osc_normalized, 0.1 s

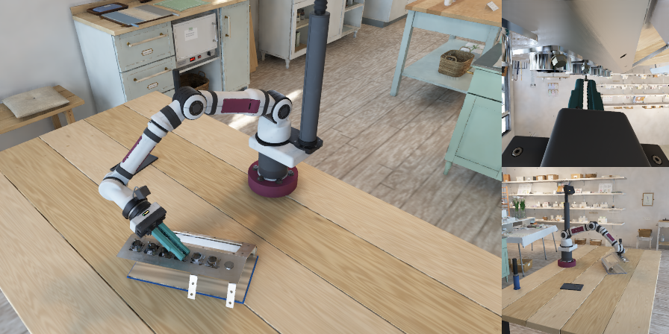R 483 126 135, -10 91 -39, -99 -8 8, 5. Camera 838 678 850, -59 -55 -59, -68 73 0

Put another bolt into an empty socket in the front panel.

[0.002, -0.007, -0.003, 0.000, 0.000, 0.000, 0.86]
